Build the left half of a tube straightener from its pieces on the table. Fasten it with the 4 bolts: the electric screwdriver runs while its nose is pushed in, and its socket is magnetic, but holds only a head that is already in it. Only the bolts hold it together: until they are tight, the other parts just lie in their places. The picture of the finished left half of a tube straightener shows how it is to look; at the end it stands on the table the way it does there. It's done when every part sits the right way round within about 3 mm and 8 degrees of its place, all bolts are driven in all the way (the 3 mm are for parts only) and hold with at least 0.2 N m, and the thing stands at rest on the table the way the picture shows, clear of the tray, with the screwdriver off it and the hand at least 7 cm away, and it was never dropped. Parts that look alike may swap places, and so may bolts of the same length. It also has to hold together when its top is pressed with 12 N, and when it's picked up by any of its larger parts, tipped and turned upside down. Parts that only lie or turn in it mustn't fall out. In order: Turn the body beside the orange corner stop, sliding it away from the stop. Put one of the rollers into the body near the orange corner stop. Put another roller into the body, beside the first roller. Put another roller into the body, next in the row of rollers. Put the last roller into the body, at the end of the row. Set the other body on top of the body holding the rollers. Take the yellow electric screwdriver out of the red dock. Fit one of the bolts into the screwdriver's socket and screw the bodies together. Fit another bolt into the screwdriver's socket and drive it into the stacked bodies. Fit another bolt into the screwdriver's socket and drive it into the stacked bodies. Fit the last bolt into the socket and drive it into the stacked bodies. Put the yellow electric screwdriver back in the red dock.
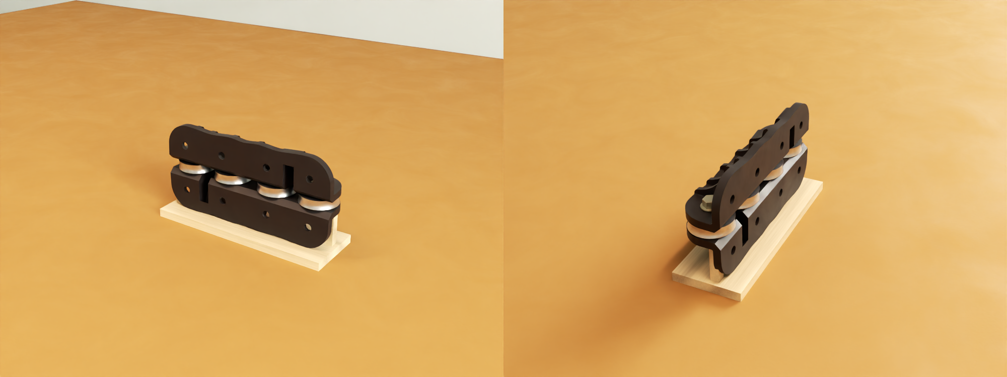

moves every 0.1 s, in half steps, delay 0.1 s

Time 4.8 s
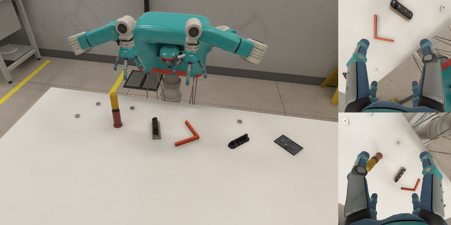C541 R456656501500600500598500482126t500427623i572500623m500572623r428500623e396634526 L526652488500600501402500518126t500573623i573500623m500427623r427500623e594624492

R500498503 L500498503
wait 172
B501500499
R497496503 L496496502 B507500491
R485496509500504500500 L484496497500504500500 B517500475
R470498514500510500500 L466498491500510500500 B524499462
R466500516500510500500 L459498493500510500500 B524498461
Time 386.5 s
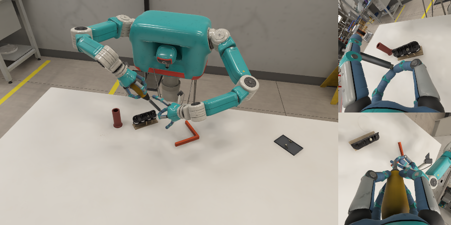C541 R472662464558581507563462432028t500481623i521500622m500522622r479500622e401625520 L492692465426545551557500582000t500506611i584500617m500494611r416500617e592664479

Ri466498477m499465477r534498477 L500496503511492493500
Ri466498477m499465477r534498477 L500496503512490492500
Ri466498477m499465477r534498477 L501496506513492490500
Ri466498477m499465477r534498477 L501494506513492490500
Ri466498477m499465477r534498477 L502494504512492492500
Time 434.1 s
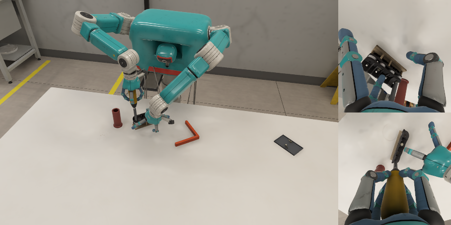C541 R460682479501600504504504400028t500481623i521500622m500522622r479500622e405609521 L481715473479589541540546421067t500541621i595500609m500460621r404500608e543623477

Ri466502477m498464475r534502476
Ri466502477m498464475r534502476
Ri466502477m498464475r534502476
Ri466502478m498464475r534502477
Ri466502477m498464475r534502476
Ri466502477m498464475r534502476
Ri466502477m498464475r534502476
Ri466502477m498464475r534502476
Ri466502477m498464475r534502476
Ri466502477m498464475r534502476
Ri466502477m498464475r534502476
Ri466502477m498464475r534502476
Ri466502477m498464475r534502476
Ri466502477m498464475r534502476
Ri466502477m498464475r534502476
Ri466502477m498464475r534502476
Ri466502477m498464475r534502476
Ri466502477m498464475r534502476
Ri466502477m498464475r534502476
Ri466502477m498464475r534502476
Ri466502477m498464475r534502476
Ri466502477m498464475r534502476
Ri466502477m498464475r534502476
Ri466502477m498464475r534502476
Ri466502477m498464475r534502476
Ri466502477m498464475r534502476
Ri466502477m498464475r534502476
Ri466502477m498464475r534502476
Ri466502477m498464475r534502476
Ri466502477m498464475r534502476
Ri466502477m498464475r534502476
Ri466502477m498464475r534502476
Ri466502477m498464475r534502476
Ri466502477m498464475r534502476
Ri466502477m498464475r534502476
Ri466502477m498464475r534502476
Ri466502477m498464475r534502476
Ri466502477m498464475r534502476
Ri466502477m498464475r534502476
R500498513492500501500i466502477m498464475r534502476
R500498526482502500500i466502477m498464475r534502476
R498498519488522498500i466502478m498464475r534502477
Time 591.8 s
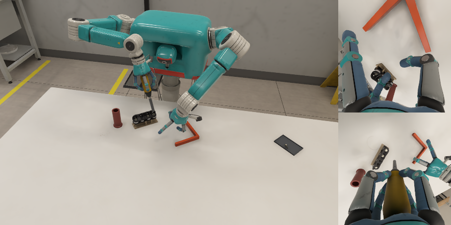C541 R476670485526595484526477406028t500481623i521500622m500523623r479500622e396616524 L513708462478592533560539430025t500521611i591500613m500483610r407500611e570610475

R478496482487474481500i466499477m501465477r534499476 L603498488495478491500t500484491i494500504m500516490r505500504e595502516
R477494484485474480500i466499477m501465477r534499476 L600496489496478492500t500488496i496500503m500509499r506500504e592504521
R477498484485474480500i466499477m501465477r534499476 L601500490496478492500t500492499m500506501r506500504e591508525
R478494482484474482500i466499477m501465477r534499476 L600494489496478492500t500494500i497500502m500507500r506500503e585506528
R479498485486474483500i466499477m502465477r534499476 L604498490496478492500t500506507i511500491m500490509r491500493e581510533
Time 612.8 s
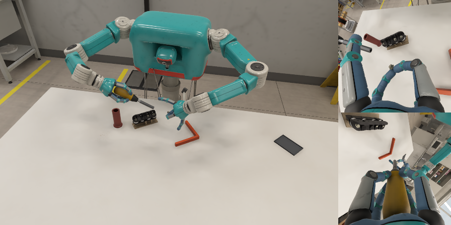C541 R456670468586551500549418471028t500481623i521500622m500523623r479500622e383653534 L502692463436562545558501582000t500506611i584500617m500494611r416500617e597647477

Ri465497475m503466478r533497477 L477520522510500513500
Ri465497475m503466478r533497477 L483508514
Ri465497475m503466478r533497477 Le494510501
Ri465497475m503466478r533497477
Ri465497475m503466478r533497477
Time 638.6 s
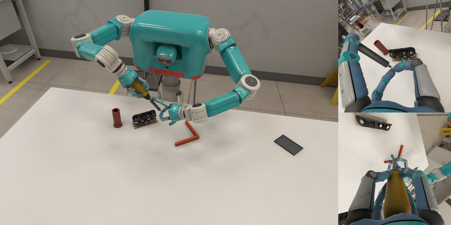C541 R473661465559580506579443479028t500481623i521500622m500523623r479500622e400633519 L494692467427543553547476585003t500508611i588500614m500492612r416500617e593663480

Ri465496475m503466478r533496477 Li505500497r493500496
Ri465496475m503466478r533496477 Lr492500494
Ri465496475m503466478r533496477 Li505500497r492500494
Rt501525485i465496475m503466478r533496477 Li507500495
Ri465496475m503466478r533496477 L502496501t500504500i506500495m500496500r495500496
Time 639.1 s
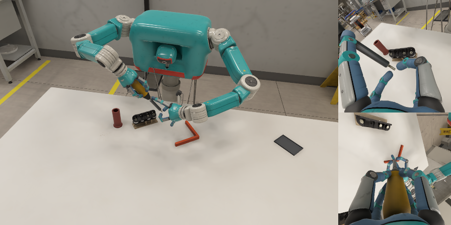C541 R473661465559580506579443479028t500481623i521500622m500523622r479500622e400633519 L494692467427543553547476585015t500514611i593500611m500486612r409500613e593663480

Ri465496475m503466478r533496477 L504494498i503500497
R493496505i465496475m503466478r533496477 L512490492503498500500t500506500i501500500m500494500
R477494512500498500500i465496475m503466478r533496477 L524482483509494495500t500506500i499500501m500494500
R466494519497492500500i465496475m503466478r533496477e475496515 L532480480517490486500t500505500m500495500
R469496519493478502500i465496475m503466478r533496477 L525482482526482475500t500509501m500491500
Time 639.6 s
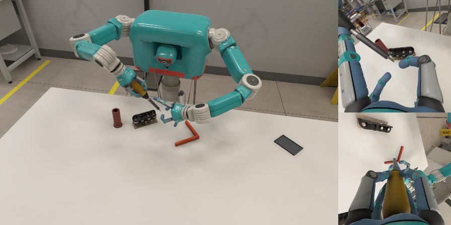C541 R470661466559580507580443480028t500481623i521500622m500523622r479500622e399634520 L498690464426543553544470585028t500521611i597500608m500479612r404500609e594662480

R480500515489468504500i465496475m503466478r533496477 L516490487533476465500t500504500m500495500
R487504510489466504500i465496475m503466478r533496477 L507500495537472461500t500508501m500491501
R489502507488466505500i465496475m503466478r533496477 L497502500537472458500t500503499m500496499
R494500508488466505500i465496475m503466478r533496477 L492504506537472458500t500506503m500491504
R496500507489466504500i465496475m503466478r533495477 L491506505536472459500t500505503m500493505
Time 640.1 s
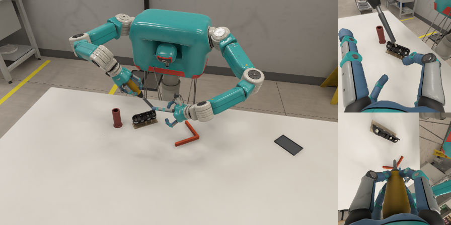C541 R465663469553584515583446509028t500481623i521500622m500523622r479500622e398633521 L500690462430551551508435576046t500530612i595500609m500470612r404500609e595654478

R498502506487466503500i465496475m503466478r533495477 L491508505536472459500t500507506m500492506e484470485
R495502506486466504500i465496475m503466478r533495477e511496493 L489508507534470458500m500495504
R495502506488466505500i465496475m503466478r533495477 L489506507534468458500t500505505m500496504
R498496506488466505500i465496475m503466478r533495477 L489502507533468460500t500504504
R498506509489466504500i465496475m503466478r533495477 L492510506533466460500
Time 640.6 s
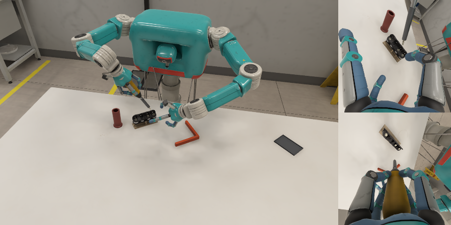C541 R463664470544588521577452541028t500481623i521500622m500523622r479500622e401632519 L497693463437559551462420546064t500538619i595500609m500461619r404500609e590645475

R496502505487466503500i465496475m503466478r533495477 L489508504531466458500m500499501
R496500507487466503500i465496475m503466478r533495477 L489508507531466458500
R496500507488466505500i465496475m503466478r533495477 L489506507529464459500
R496500507488466505500i465496475m503466478r533495477 L491506505529462459500
R498502506489468504500i465496475m503466478r533495477 L491508505527462460500
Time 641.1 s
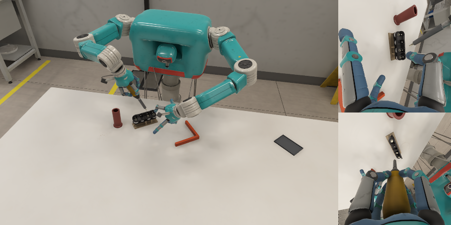C541 R462666472533592524561461568028t500481623i521500622m500523622r479500622e404632518 L495696464445567550425435505067t500540621i595500609m500459621r404500609e584640473

R496504507489468504500i465496475m503466478r533495477e501494498 L489508507527462460500
R496508507487466503500i465496475m503466478r533495477 L489508507527460460500e473478496
R497512510487466503500i465496475m503466478r533495477 L489508507524460461500
R497518513489470504500i465496475m503466478r533495477 L488502505522458461500
R499536520493480505500i465496475m503466478r533495477 L491510508523458459500
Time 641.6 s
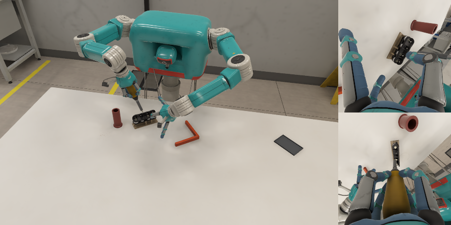C541 R461670473523595522538471588028t500481623i521500622m500523622r479500622e404632517 L492699465453574549413470462067t500540621i595500609m500459621r404500609e577633472

R502538517496490502500i465496475m503466478r533495477 L491510505522456461500
R503530513i465496475m503466478r533495477 L489510504520456462500
R501518508i465496475m503466478r533495477 L489508507520456462500
Ri465496475m503466478r533495477 L489508507519454461500
R500498503i465496475m503466478r533495477 L489508507518454463500
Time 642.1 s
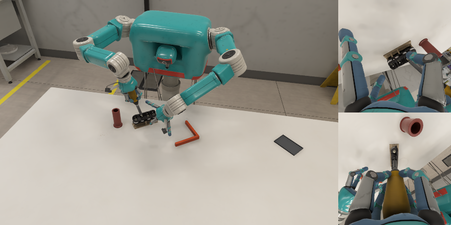C541 R461678476520596521532473591028t500481623i521500622m500523622r479500622e402637518 L489703466461579547432510427067t500540621i595500609m500459621r404500609e568628472

Ri465496475m503466478r533495477 L489506507516454464500
Ri465496475m503466478r533495477 L491508505515452463500
Ri465496475m503466478r533495477 L491508505515452463500
Ri465496475m503466478r533495477 L489508507514452465500
Ri465496475m503466478r533495477 L489508507512452463500
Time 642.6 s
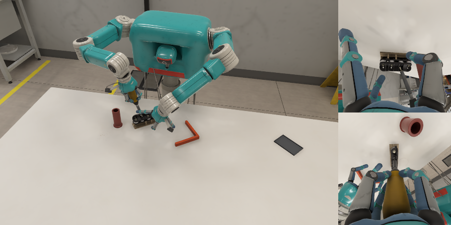C541 R461679476520596521532473591028t500481623i521500622m500523622r479500622e402637518 L486706467470584544478539411067t500540621i595500609m500459621r404500609e558623473

Ri465496475m503466478r533495477 L488510508512450463500
Ri465496475m503466478r533495477 L488512511512450463500
Ri465496475m503466478r533495477 L487520515511456468500
Ri465496475m503466478r533495477 L485528521506468477500e457504511
Ri465496475m503466478r533495477 L486532527504480485500
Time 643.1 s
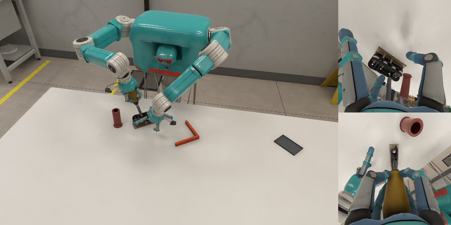C541 R461678476520596521532473591028t500481623i521500622m500523622r479500622e402637518 L483711470479588542530547417067t500540621i595500609m500459621r404500609e547621476

Ri465496475m503466478r533495477 L488524524
Ri465496475m503466478r533495477 L495518519
Ri465496475m503466478r533495477
Ri465496475m503466478r533495477 L499498504
Ri465496475m503466478r533495477 L500496503
